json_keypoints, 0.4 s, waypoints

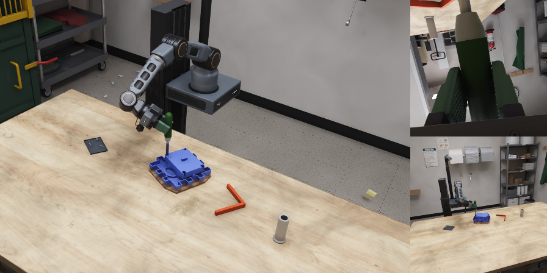R 212 -542 964, 87 25 -42, -28 96 0, 30. Base. Camera 1100 -1837 1964, -40 73 -55, 85 52 8
{"arm": {"points": [107.6, -572.1, 1014.8, 219.0, -565.9, 963.9, 205.0, -517.6, 964.1]}, "base": [0.0, 0.0, 0.000]}

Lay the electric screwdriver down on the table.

{"arm": {"points": [107.3, -571.8, 1020.7, 214.1, -551.0, 969.2, 208.6, -531.8, 969.3]}}
